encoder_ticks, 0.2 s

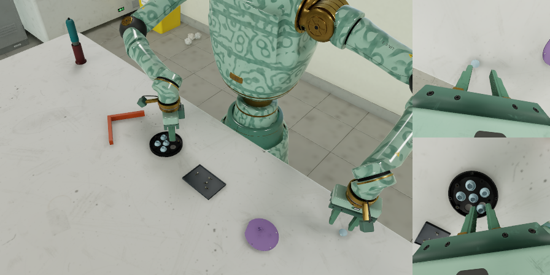R joints 75 15 -88 91 98 -104 147, 453 -20 796, 0 0 -100, -62 -79 0, 21. L joints 3 84 -14 91 110 -82 48, 373 559 808, 0 -7 -100, 39 -92 6, 40. Torso joints 287. Camera 989 649 1630, -51 -49 -71, -69 72 0
2897,2214,1047,3080,3168,866,3722,21,2079,3000,1892,3078,3302,1110,2589,40,287

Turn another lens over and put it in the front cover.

2897,2215,1047,3081,3167,866,3722,19,2076,3005,1887,3079,3270,1119,2606,40,287
